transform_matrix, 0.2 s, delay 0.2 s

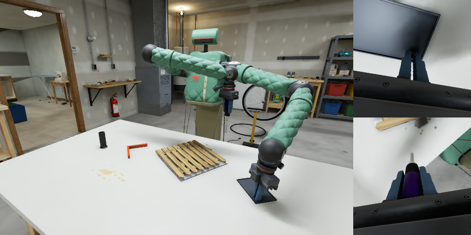R 536 329 268, -2 2 -100, -56 -83 0, 30. L 881 552 18, 8 -10 -99, 77 64 0, 6. Base. Camera 1536 539 539, -83 -46 -31, -48 88 0
right matrix: 0.831 -0.556 -0.025 0.536 -0.556 -0.831 0.016 0.329 -0.029 0.001 -1.000 0.268; gripper: 0.030
left matrix: -0.635 0.769 0.079 0.881 0.762 0.640 -0.101 0.552 -0.128 -0.003 -0.992 0.018; gripper: 0.006
base: 0.000 0.000 0.000

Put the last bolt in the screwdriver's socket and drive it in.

right matrix: 0.831 -0.556 -0.025 0.536 -0.556 -0.831 0.015 0.329 -0.029 0.001 -1.000 0.269; gripper: 0.019
left matrix: -0.634 0.769 0.082 0.880 0.762 0.640 -0.100 0.551 -0.129 0.000 -0.992 0.018
